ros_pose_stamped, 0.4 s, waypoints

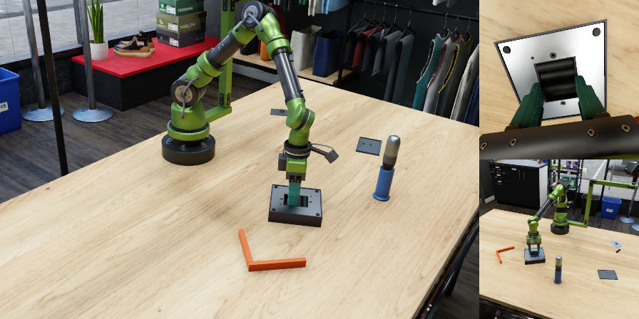R 420 -53 46, 3 1 -100, 50 -86 0, 48. Camera 931 -1023 732, -51 72 -48, 80 60 5
pose: {position: {x: 0.4201, y: -0.0532, z: 0.0461}, orientation: {x: -0.965, y: -0.261, z: -0.015, w: 0.002}}
gripper: {position: 0.0475}

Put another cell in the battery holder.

pose: {position: {x: 0.4199, y: -0.0539, z: 0.0437}, orientation: {x: -0.965, y: -0.261, z: -0.015, w: 0.001}}
gripper: {position: 0.0375}
